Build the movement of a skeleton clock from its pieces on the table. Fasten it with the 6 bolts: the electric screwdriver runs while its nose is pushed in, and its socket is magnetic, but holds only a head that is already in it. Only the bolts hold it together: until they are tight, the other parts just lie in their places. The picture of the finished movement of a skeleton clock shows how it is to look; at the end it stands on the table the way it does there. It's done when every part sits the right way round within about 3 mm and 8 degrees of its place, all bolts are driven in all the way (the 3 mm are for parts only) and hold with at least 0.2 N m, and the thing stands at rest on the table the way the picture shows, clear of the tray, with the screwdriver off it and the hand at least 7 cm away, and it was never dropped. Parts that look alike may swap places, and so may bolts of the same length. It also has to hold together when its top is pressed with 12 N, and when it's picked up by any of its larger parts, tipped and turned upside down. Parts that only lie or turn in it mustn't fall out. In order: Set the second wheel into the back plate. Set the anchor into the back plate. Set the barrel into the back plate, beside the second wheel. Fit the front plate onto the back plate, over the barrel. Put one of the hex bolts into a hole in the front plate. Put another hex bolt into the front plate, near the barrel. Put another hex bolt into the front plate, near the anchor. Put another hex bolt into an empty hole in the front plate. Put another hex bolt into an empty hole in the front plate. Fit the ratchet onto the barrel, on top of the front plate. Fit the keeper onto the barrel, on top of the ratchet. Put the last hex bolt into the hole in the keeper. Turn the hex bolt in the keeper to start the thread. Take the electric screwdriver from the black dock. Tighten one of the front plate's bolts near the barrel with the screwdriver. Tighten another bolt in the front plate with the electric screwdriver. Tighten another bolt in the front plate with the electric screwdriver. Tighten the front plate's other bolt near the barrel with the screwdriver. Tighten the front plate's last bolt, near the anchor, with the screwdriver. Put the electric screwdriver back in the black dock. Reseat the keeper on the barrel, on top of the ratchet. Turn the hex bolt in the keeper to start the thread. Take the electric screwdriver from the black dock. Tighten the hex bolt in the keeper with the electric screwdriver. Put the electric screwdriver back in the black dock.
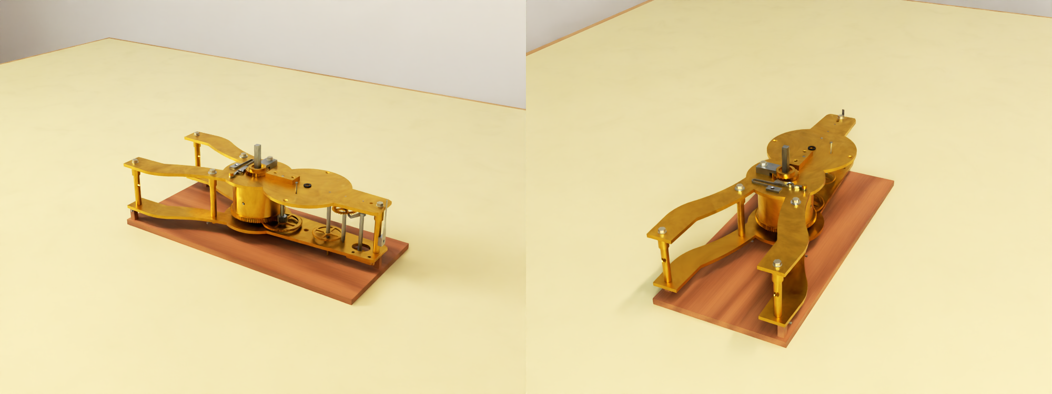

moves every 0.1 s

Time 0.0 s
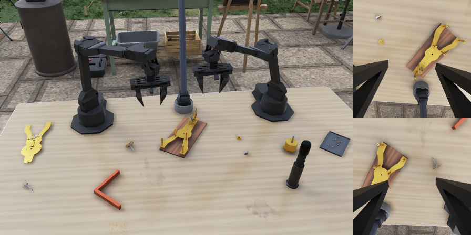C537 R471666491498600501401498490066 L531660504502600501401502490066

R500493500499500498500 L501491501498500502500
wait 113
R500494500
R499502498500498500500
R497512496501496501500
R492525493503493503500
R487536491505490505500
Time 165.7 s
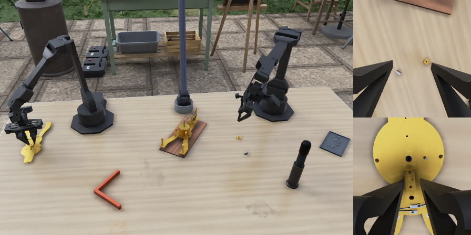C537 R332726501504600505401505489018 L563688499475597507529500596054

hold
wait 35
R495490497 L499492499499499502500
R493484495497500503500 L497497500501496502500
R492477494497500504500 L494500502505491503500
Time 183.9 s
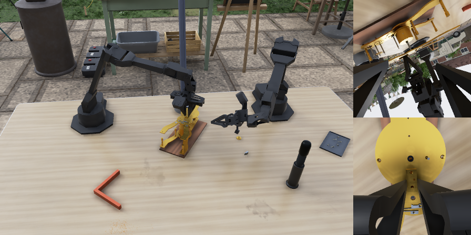C537 R508702518498600497586500449013 L536694501411533532455450426066

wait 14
R501488499
R500482498500501496500
R500477498500501495500
R500476498500502494500
R501475497
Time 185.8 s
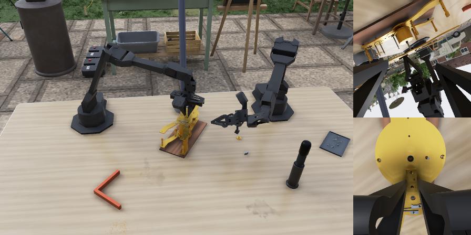C537 R507702519498600498586501449013 L536694501411533532455450426066

R501474497
hold
R502475497500501494500
hold
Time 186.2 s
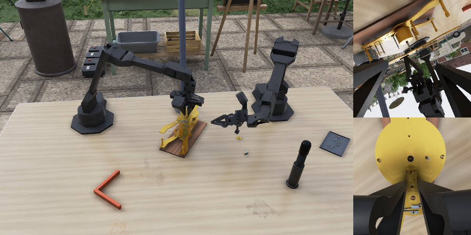C537 R507702518498600498586500448013 L536694501411533532455450426066

hold
R503475497
hold
hold
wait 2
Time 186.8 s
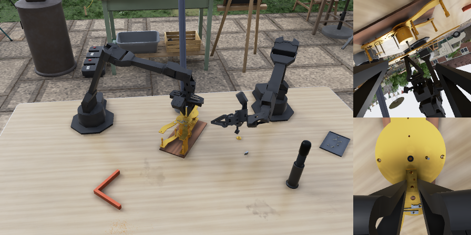C537 R507702518498600499585501448013 L536694501411533532455450426066

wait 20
R504476500
R505477501
R506478502
R507479502
R507480502
R506480502
hold
hold
R505481502
hold
hold
hold
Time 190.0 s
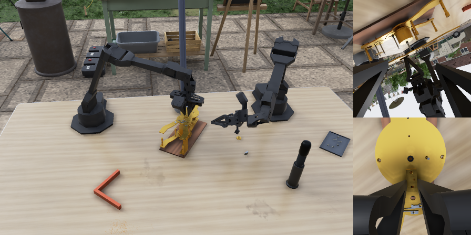C537 R507702518499600499585500448013 L536694501411533532455450426066

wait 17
R504482502
R503483501
R503485501
R503486502
R503485501
R503485501
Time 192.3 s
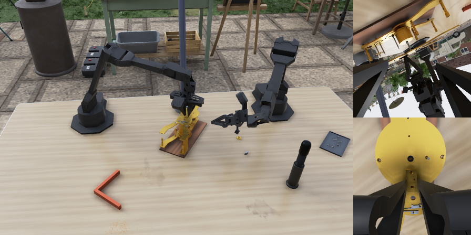C537 R508702518499600498585500448013 L536694500411533532455450426066

hold
hold
R502484501
hold
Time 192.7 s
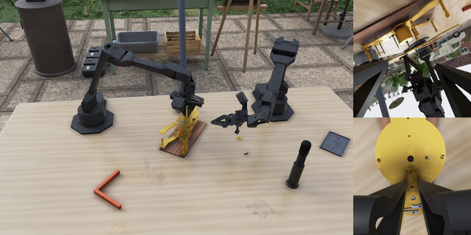C537 R508703518500600498585500448013 L536694500411533532455450426066

hold
hold
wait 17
R503486501
R503493501499499497500
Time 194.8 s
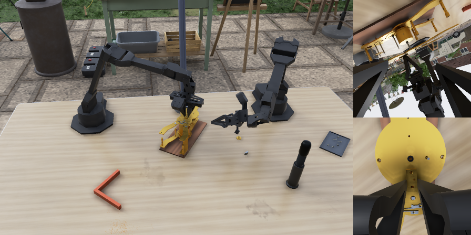C537 R507703518499600498585500448013 L536694500411533532455450426066

R503496502
R503498502499499498500
R503499502
R503499502
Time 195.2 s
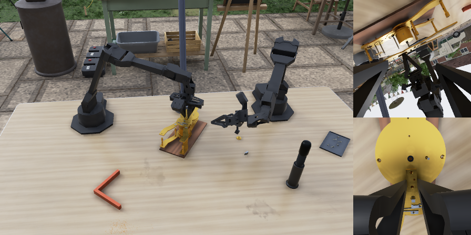C537 R507705518499600498585500448013 L536694500411533532455450426066

R503498501499499498500
R503497501
hold
R504494502
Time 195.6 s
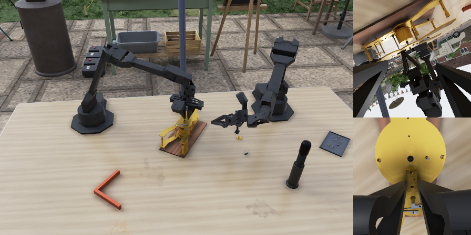C537 R507707518499600498585500448013 L536694500411533532455450426066

hold
hold
hold
hold
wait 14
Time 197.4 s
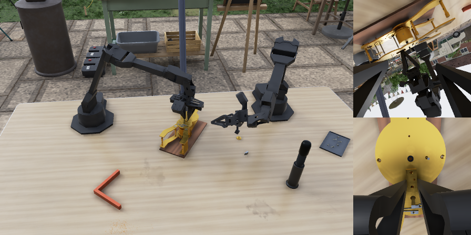C537 R507708519499600498586500448013 L536694500411533532455450426066

hold
hold
hold
hold
R504491501
L500493498
hold
hold
R503491500
hold
hold
hold
R503491500
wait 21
R504491500
R504492500
R504493500
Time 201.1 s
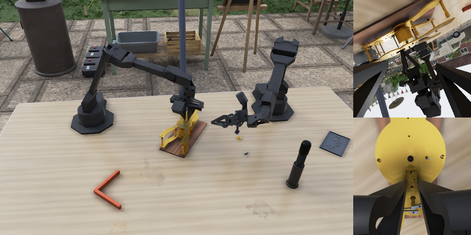C537 R507708519499600498586500448013 L536694500411533532455450426066

R503494500
hold
R503494500
hold
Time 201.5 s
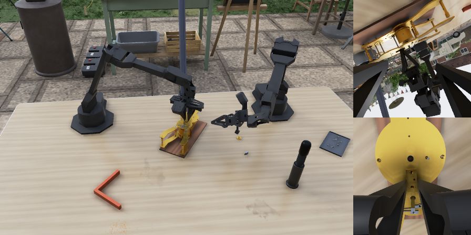C537 R508709519499600498586500448013 L536694500411533532455450426066

hold
hold
hold
hold
hold
hold
hold
hold
R503491499
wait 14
R503490497
R502490496
hold
hold
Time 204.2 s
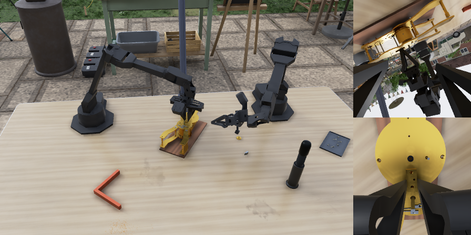C537 R508709518499600498586500449013 L536695500411533532455450426066

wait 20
R503489496
hold
hold
hold
hold
hold
R504490497
R504491497
R505492497
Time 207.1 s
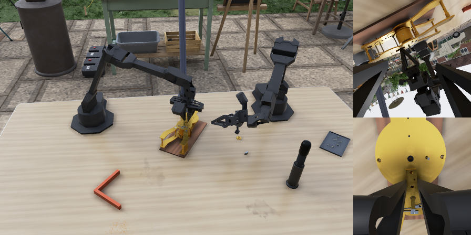C537 R507709518499600498586500449013 L536695500411533532455450426066

hold
R505491497
R505491497
hold
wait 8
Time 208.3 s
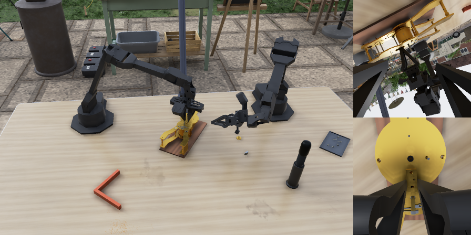C537 R508710518498600498586500449013 L536695500411533532455450426066

hold
hold
hold
hold
hold
hold
hold
hold
R505490497
hold
hold
hold
hold
hold
hold
hold
hold
hold
hold
hold
hold
hold
R506490498
R506491498
hold
hold
R507492498
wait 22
R506490499
R506481500498500495500
R506473500498500494500
R506471501498500493500
R506470501498500493500
hold
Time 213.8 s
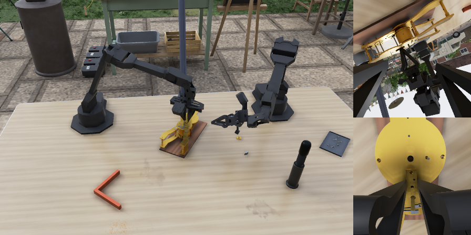C537 R507710518498600498586500449013 L536695500411533532455451426066

R506471500
hold
R506472500
hold
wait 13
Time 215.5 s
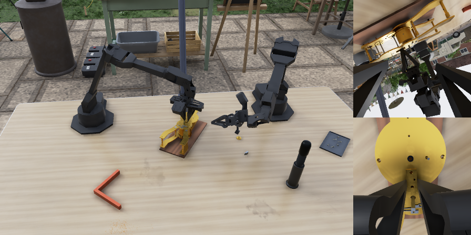C537 R507709518498600498586500449013 L536695500411533532455451426066

hold
hold
hold
hold
hold
hold
hold
hold
hold
hold
hold
hold
hold
R506474499
R506474498
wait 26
R506475499
R505477499
R504480500
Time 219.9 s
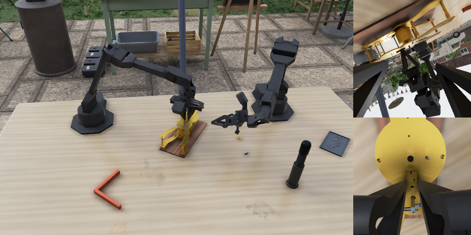C537 R508709518499600497586500449013 L536695500411533532455451426066

R504482500
R503484500
R503483500
R504483500
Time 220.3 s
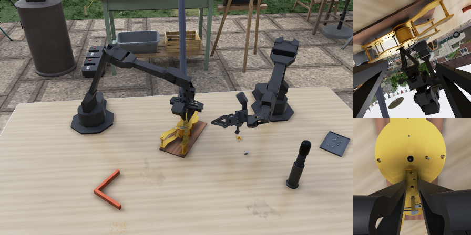C537 R507710518500600497586499449013 L536695500411533532455451426066

hold
hold
R504481500
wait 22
R505483498499501496500
R506485497
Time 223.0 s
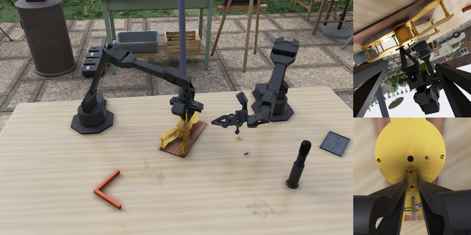C537 R507710518500600497586499449013 L536695500411533532455451426066

hold
R507486497499501497500
hold
R506486497
R506486497499501496500
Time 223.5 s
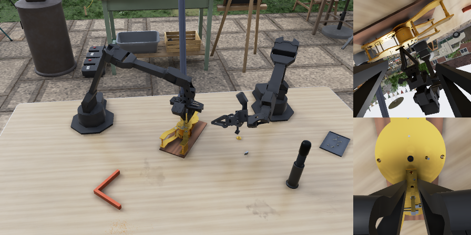C537 R507710518499600497586499448013 L536695500411533532455451426066

hold
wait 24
R506486497499501496515
R506486497499501496509
hold
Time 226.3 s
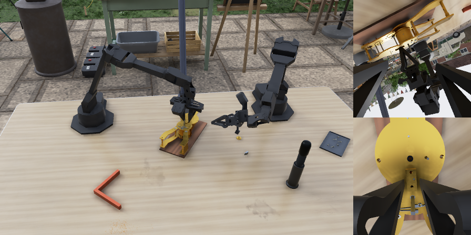C537 R508710518499600497586499448022 L536695500411533532455451426066

R506486497
hold
hold
R505487497
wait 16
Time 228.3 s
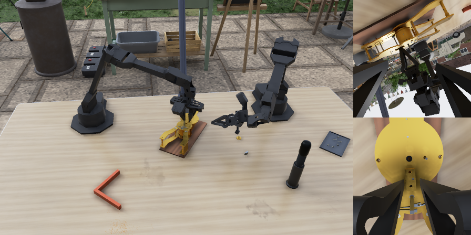C537 R508710518499600497585499448022 L536695500411533532455451426066

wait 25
R504486497 L500492498
R505480498499501495500 L504491499495501501500
R505473498 L510491499490503500500
R505466498 L518494500484505498500
R505458498 L526496499480508496500
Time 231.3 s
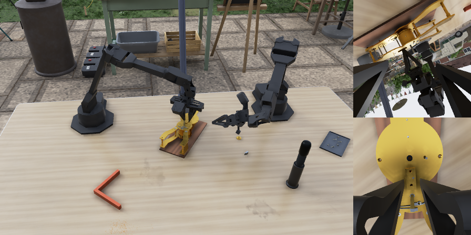C537 R508708518499600497585500448022 L538695501413537532452447430066

R504451498 L534500499475511493500
R501448496499501494500 L541504499472514491500
R495447490500503494500 L548506499470516490500
R488449482502505494503 L552508499469518489500
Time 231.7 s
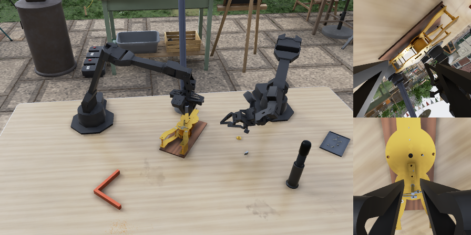C537 R507701518499600497585499448022 L548698501420550533440438450066

R477454470503509493500 L556510498469519488500
R467459462505512493506 L558511497470520487500
R457466457506515493500 L559511496471521486500
R451473456507516493505 L561510496473522485500
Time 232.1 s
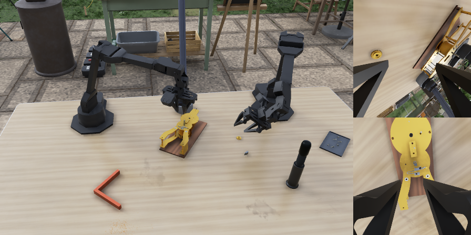C537 R500691510502600502580499440031 L565704501435570530424437485066

R448478458507517492500 L563510497474524485500
R447482462506518491506 L564509497475525484500
R447486467506519491500 L566508497477525483500
R448490473505518491506 L566506496479526482500
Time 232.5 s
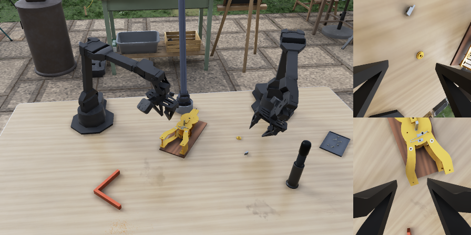C537 R482688495509599510565501424042 L587710501459588523416454527066

R454492479504516491500 L567504497481527482500
R461493484502514492506 L568503497483528481500
R471493490501511493500 L568501497485529481500
R480492494501507494500 L568500497487530480500
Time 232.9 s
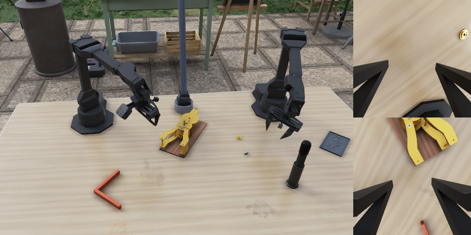C537 R468688489517598512552502414054 L608713501484597516423478559066

R489492497500504496500 L568498498489530480500
L567496499491530480500
L565495500493530480500
R500490500 L563493501496531479500
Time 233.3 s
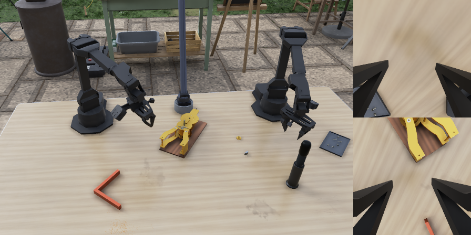C537 R465689488518597513549503413054 L628714501509599508445498584066

L561492502498531479500
L559490502500531480500
L556490502501531480500
L553489503503531480500
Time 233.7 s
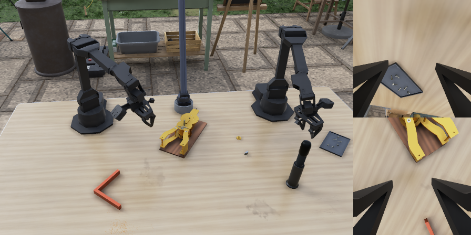C537 R465689488518597513549503413054 L644713502529596503474505596066

L549489503504530481500
L544489502505529482500
L537489502505525484500
L529490501505521486500
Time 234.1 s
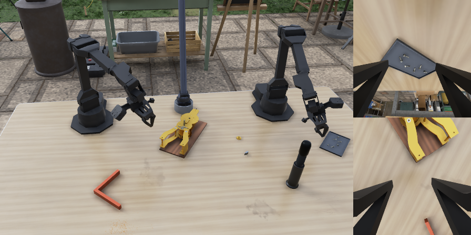C537 R465689488518597513549503413054 L660711503549587495511499599066

L521491500503516490500
L515492500502511493500
hold
hold
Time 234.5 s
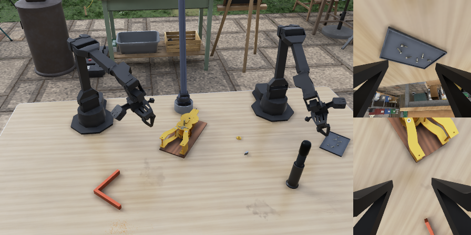C537 R465689488518597513549503413054 L665710504555583492525493596066

hold
hold
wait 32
L504495498498497500500
L505496497497494500500
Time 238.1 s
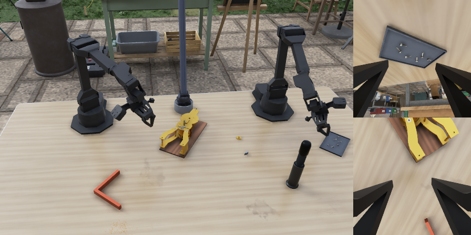C537 R465689488518597513549503413054 L666710504555583492525492596066

L507496498496489501500
L509496498495484502500
L511496500495480503500
L512496502494475503500
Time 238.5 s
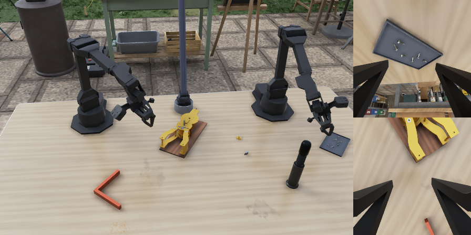C537 R465689488518597513549503413054 L668711505554584499509496600066

L513496503494471503500
L514496503493467504497
L514497504493465504500
L513497504493463504491
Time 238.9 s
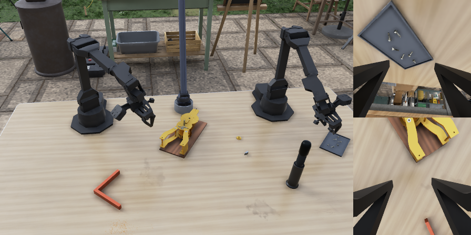C537 R465689488518597513549503413054 L671711507548587512474501596059

L511497505494463504500
L510497504494463503493
L510498504495463503500
L509498503495462503494
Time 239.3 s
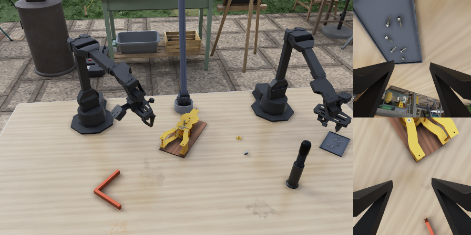C537 R465689488518597513549503413054 L673711509538589524441504581049

L508498502496462503500
L507497502496462503493
L507497501497462502500
L507497500497462502494
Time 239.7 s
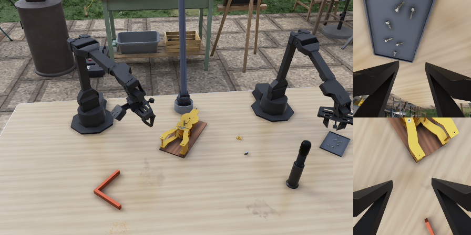C537 R465689489518597513549503413054 L675712511521591535411503545032

L506498500498462502500
L506498499499462503493
L506498498500462503500
L506497497501463503494
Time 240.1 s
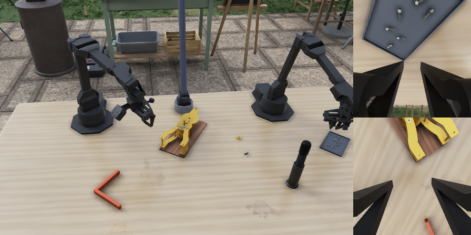C537 R465689489518597513549503413054 L676713512502591541400500505019

L506497496501463503500
L506497495502463503496
L507497495503463504500
L507497494504463504500
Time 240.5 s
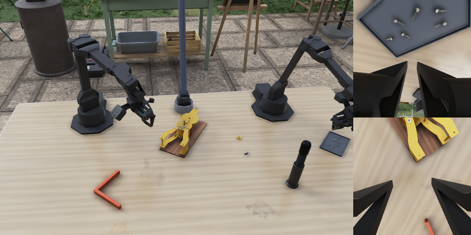C537 R465689489518597513549503413054 L677713511481589541406496465013

L508497494505463505500
L509497493505463505500
L511498493506464506500
L512500493506465506500
